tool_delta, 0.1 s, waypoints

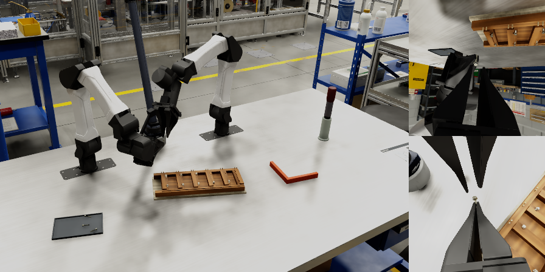R -136 753 1329, 52 59 62, 83 -20 -52, 2. L -124 731 1357, -19 68 -71, 95 -5 -31, 14. Camera 873, 1 48 88, 100 -2 0

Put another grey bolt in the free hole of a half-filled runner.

R500500500501499500498 L502499506500500500501
